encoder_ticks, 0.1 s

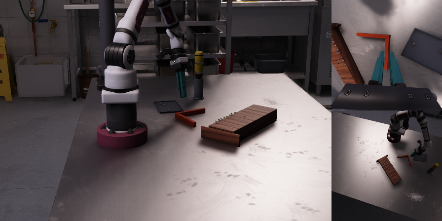R joints -59 37 105 -35 63 32, 229 260 82, 9 -34 -94, -37 86 -35, 12. Camera 49 -1636 621, 6 95 -30, 100 -6 -1
1378,2469,3243,1652,2766,2410,12

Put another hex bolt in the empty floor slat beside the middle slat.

1378,2429,3315,1787,2610,2564,12
